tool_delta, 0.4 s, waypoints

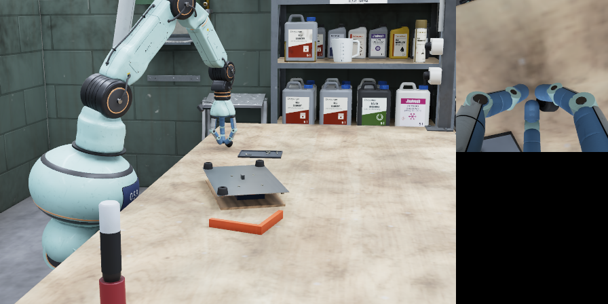R -22 454 2308, 1 100 0, 82 -1 57, 10, tips 0 -13 147, 11 6 147, -11 7 147. Base. Camera 1244, 0 21 98, 100 1 0

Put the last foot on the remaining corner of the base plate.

R501510496500500500521t500485500i514508500m487508500 B500500500
